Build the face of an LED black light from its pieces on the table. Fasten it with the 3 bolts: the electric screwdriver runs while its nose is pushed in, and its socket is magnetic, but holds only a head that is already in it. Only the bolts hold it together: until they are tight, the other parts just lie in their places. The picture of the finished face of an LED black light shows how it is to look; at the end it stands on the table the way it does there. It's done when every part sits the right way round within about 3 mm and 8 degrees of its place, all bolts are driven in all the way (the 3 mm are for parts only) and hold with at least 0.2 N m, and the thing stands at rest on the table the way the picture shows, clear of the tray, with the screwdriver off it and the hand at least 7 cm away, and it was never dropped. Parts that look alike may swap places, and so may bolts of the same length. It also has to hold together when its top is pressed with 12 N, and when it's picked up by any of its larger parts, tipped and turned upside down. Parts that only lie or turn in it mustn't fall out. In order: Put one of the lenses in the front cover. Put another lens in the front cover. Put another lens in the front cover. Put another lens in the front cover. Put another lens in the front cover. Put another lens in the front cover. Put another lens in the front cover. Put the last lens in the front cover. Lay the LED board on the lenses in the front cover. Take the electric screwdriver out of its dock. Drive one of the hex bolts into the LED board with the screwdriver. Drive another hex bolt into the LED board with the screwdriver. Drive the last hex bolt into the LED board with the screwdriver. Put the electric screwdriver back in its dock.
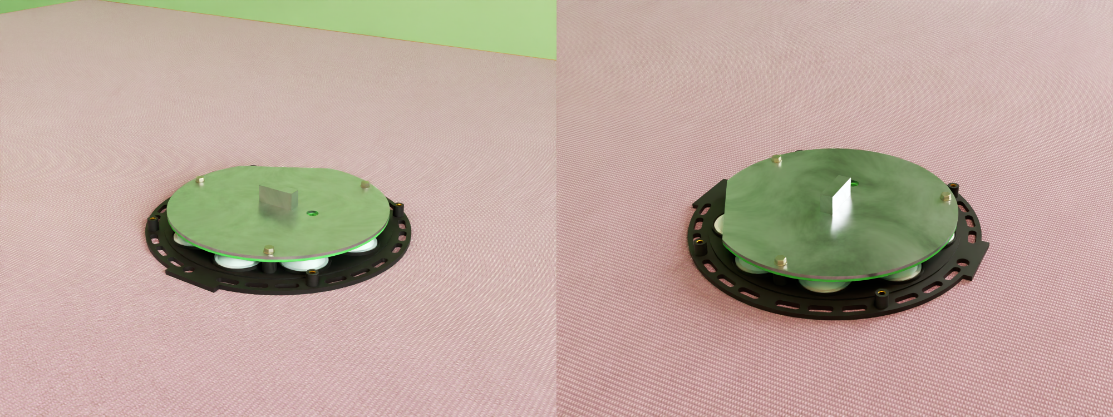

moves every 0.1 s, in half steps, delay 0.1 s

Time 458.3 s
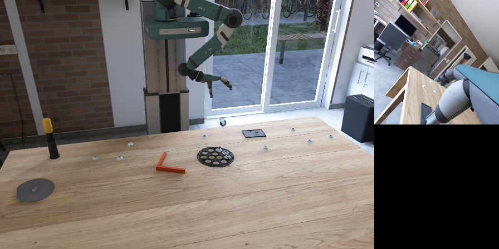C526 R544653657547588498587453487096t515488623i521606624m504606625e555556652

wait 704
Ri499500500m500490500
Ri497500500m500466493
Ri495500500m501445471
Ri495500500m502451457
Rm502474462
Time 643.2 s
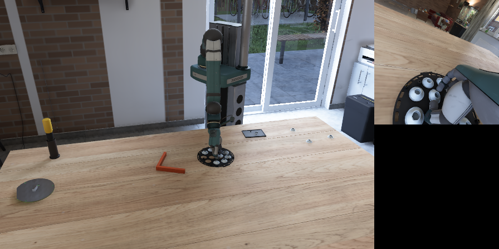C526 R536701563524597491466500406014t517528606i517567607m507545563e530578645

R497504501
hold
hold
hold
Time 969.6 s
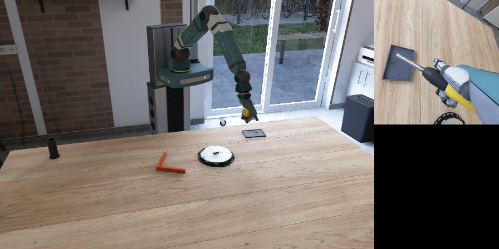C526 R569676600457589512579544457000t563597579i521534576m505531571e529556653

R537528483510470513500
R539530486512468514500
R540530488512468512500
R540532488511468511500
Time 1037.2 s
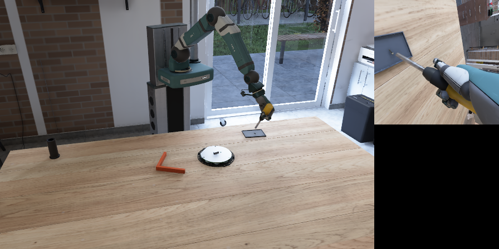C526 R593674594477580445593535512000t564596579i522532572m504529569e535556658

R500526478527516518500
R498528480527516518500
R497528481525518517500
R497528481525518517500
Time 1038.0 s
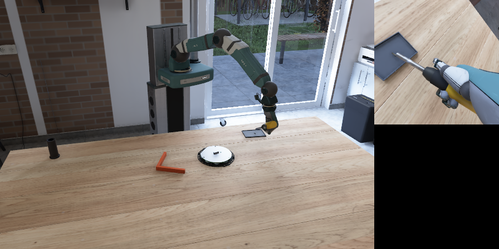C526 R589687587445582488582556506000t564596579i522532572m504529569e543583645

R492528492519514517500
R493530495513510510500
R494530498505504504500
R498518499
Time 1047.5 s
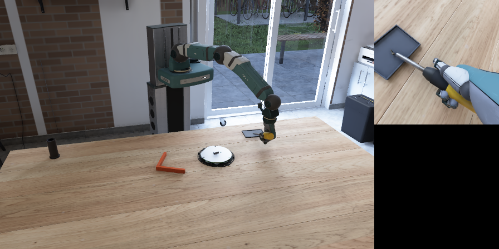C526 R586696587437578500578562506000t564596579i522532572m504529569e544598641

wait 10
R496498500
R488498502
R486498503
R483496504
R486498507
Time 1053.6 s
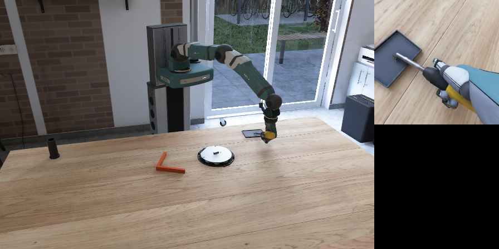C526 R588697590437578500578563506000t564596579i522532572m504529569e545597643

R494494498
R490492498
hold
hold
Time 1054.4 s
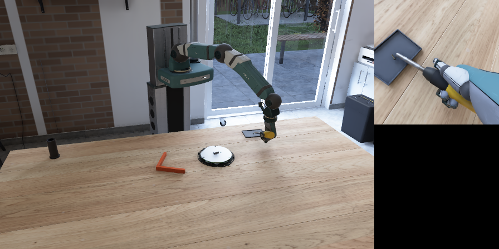C526 R587696589437578500578563506000t564596579i522532572m504529569e545597642

R492500488
R489502491
R491500496
hold
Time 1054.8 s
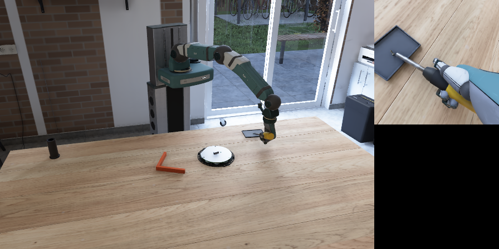C526 R586696587437578500578563506000t564596579i522532572m504529569e544598641

hold
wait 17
R496498498
R491498501
R487496501
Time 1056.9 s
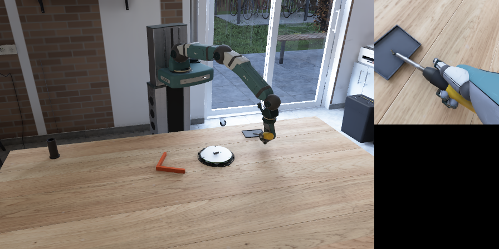C526 R585696587437578500578562506000t564596579i522532572m504529569e544597641

R484496502
R485498505
R491502511
R496504514
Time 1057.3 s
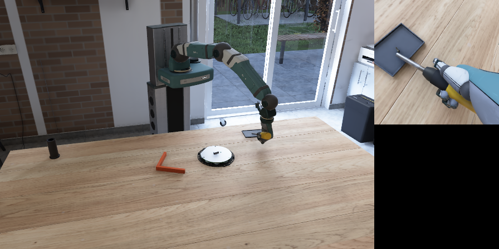C526 R582696588438578500578562506000t564596579i522532572m504529569e542593641

R501502509
R504500502
hold
R506496500
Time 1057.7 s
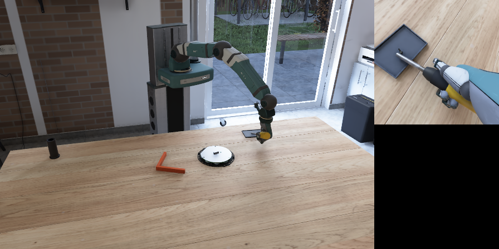C526 R582697589437578500578562506000t564596579i522532572m504529569e543592641

R513492501
R513492501
R506496500
R501496498
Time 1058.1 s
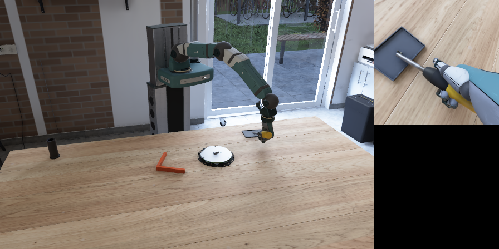C526 R584696589437578500578562506000t564596579i522532572m504529569e544594642

R498496495
R499496491
R503498488
R506500490
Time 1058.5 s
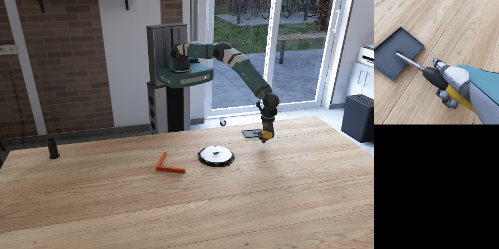C526 R584695588437578500578562506000t564596579i522532572m504529569e543594642

R511500494
R512500497
hold
hold
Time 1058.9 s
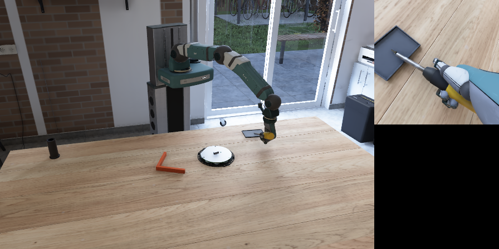C526 R586696587437578500578563506000t564596579i522532572m504529569e544598641

hold
hold
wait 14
R509498504
R518498510
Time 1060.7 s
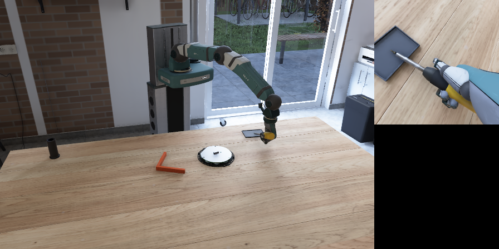C526 R587696587437578500578562506000t564596579i522532572m504529569e544599641

R513500514
R502504516
R495504511
R494502504
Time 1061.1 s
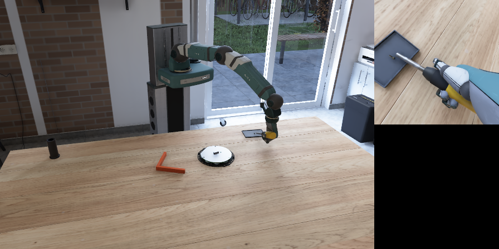C526 R589697590437578500578563506000t564596579i522532572m504529569e545598643

hold
hold
R496494500
R490490498
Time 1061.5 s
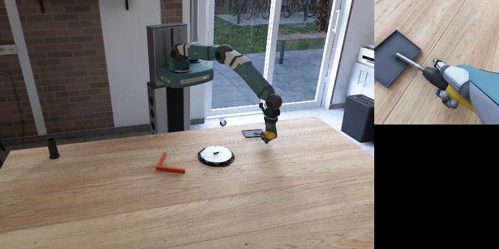C526 R588697590437578500578563506000t564596579i522532572m504529569e545597643

R490492498
hold
R501498498
R503496497
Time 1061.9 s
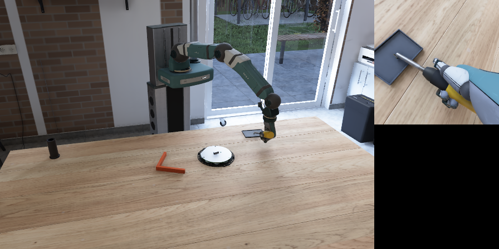C526 R587696590437578500578563506000t564596579i522532572m504529569e544595642

R503496493
R501498487
R495500487
R489502491
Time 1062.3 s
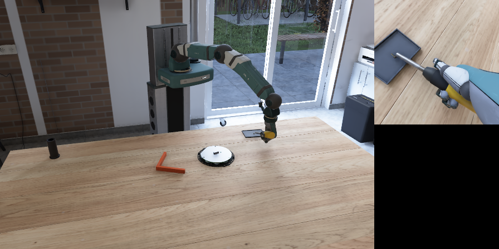C526 R587696588437578500578563506000t564596579i522532572m504529569e544598642

R490502494
hold
R500498500
hold
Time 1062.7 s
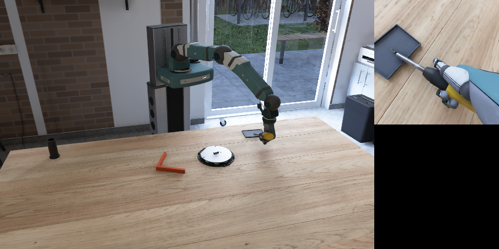C526 R585696587437578500578563506000t564596579i522532572m504529569e544598641

hold
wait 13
R502498501
R509496504
R518496510
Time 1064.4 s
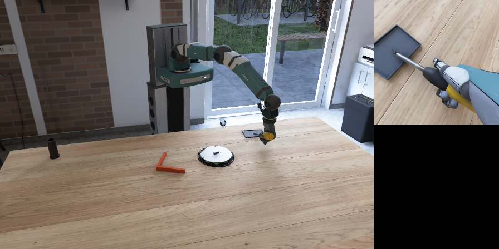C526 R586696587437578500578562506000t564596579i522532572m504529569e544598641

R512500514
R500504515
R495502511
R497500503
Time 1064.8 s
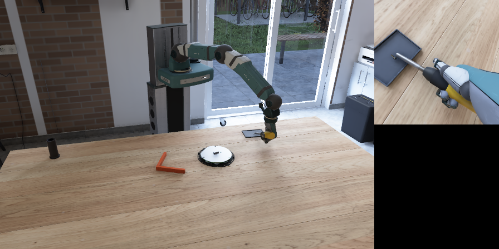C526 R588697590437578500578563506000t564596579i522532572m504529569e545597642

hold
hold
R496496498
R496492498
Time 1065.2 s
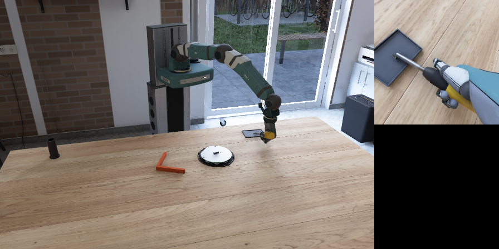C526 R587697590437578500578563506000t564596579i522532572m504529569e545596642

R496492498
hold
R501498498
R503498497
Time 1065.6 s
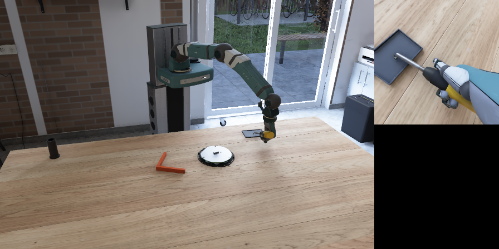C526 R587696589437578500578563506000t564596579i522532572m504529569e544596642

R503496493
R501496487
R495498487
R487500490
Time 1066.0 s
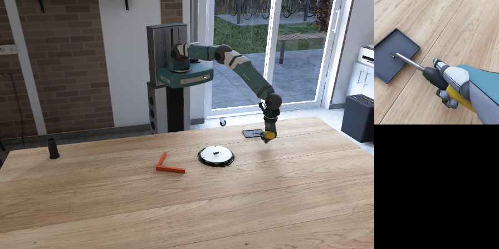C526 R587696587437578500578563506000t564596579i522532572m504529569e544598641

R489500495
hold
R500498500
hold
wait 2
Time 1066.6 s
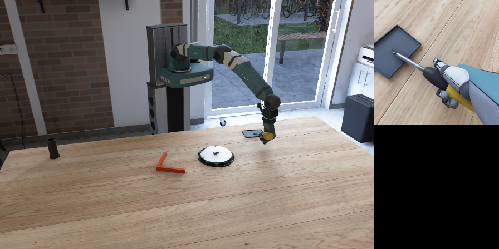C526 R585696587437578500578562506000t564596579i522532572m504529569e543597641

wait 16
R496498500
R483498499
R477498503
R485500511
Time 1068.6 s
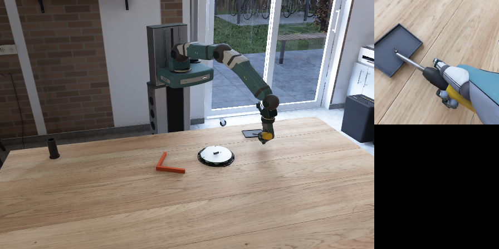C526 R583696587437578500578562506000t564596579i522532572m504529569e543596641

R496502516
R502504512
R504502502
R503500499
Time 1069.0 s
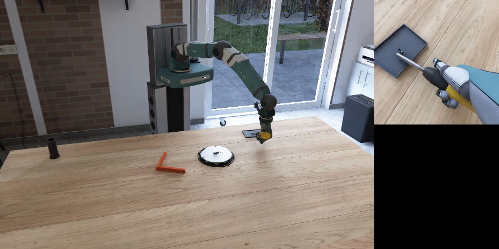C526 R582697589437578500578562506000t564596579i522532572m504529569e543593641

R502496501
R504494502
R506492500
hold
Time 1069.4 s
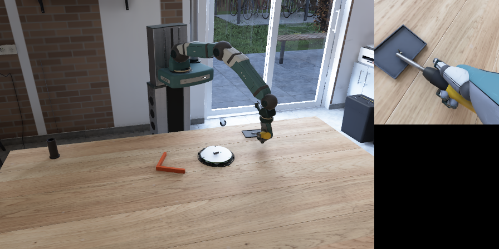C526 R583696589437578500578562506000t564596579i522532572m504529569e543593642

hold
R497498497
R499498493
R502496490
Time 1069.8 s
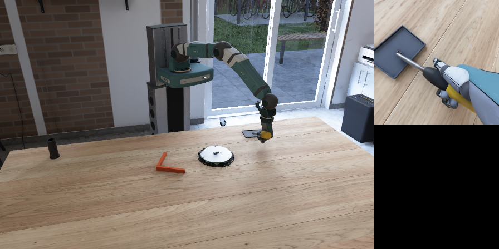C526 R583696588437578500578562506000t564596579i522532572m504529569e543593641

R506496490
R512498492
R513500495
hold
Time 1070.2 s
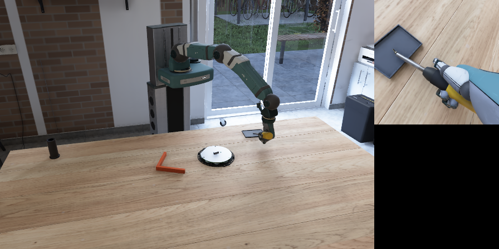C526 R585696587437578500578563506000t564596579i522532572m504529569e543596641

R502500501
hold
hold
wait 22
R501498498
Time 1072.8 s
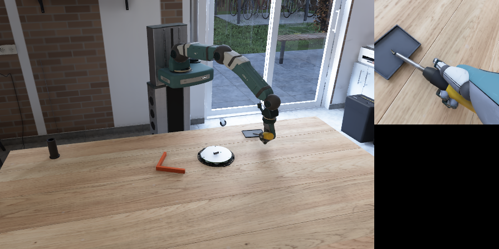C526 R585696587437578500578562506000t564596579i522532572m504529569e544597641

R502496496
R500492494
R500484496
R499476497
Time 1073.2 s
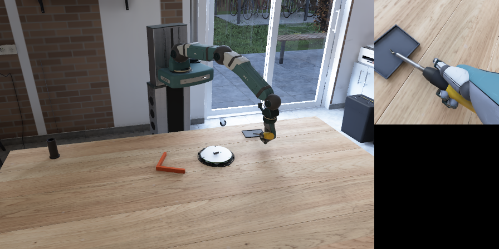C526 R586695586437578500578562506000t564596579i522532572m504529569e543597641

R498470499
R493472501500506500500
R483482504502514501500
R476496505502520501500
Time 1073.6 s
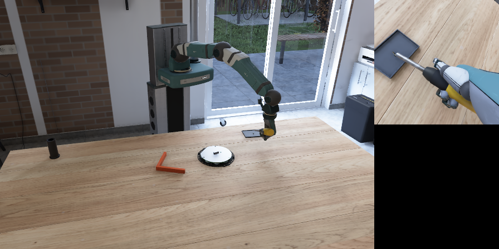C526 R585690586437578502578563504000t564596579i522532572m504529569e543593641

R476508505500520500500
R481514505500516500500
R490518502
R496516500
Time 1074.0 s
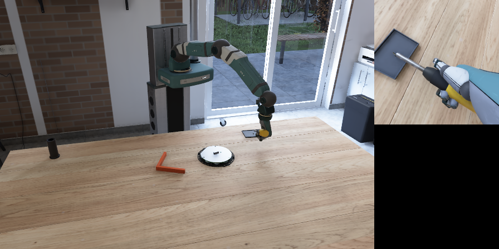C526 R580692587437577510577563494000t564596579i522532572m504529569e541591640

hold
R500502500
hold
hold
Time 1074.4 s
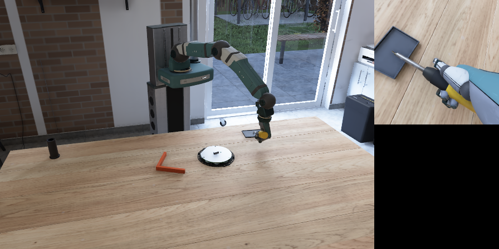C526 R580694587437577510577563494000t564596579i522532572m504529569e541592640

hold
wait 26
R497498501
R493502501
R490506502
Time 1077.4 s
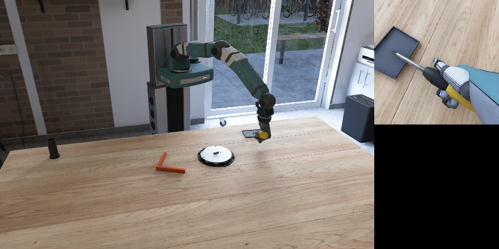C526 R579694588437577510577563494000t564596579i522532572m504529569e541591640

R488508503
R490508504
R494506510
R498506514
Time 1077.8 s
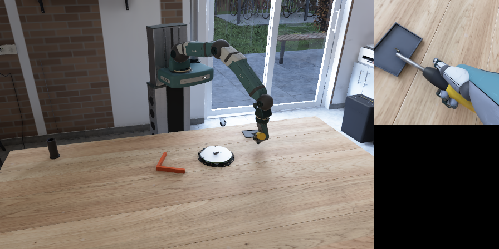C526 R577696589437577510577563494000t564596579i522532572m504529569e540590640

R502504510
hold
hold
R502498501
R504494500
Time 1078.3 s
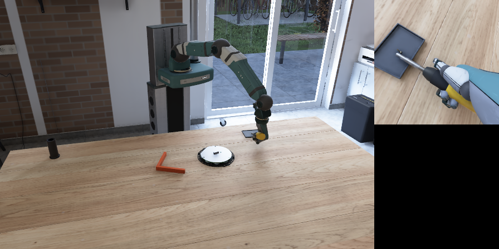C526 R578697590437577510577563494000t564596579i522532572m504529569e541590640

R506492500
R504492500
hold
R499496497
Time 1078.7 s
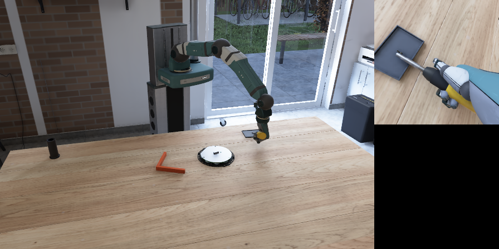C526 R579696590437577510577563494000t564596579i522532572m504529569e541590641

R496496494
R498496488
R504498486
R509500489
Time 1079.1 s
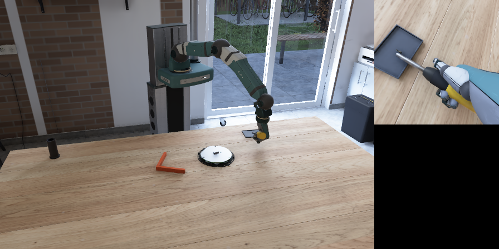C526 R578696589437577510577563494000t564596579i522532572m504529569e541590640

R512502492
hold
R503500499
hold
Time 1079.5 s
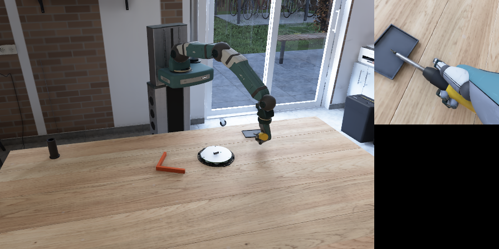C526 R580696587437577510577563494000t564596579i522532572m504529569e541594640

hold
hold
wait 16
R504502502504500502500
R505506504507500505500
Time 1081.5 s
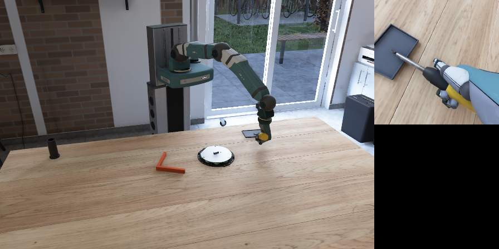C526 R580696587437577510577563494000t564596579i522532572m504529569e541594640

R502506512507498505500
R499502519
R499498523
R499498523
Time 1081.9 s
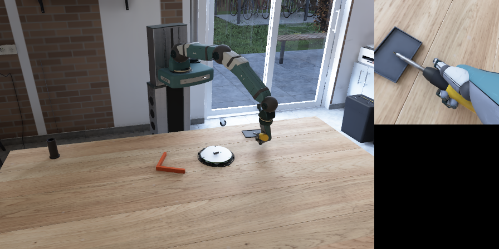C526 R581697590435575512575566497000t564596579i522532572m504529569e542597640

R496500524
R497498523500502500500
R496498520
R494498515500504500500
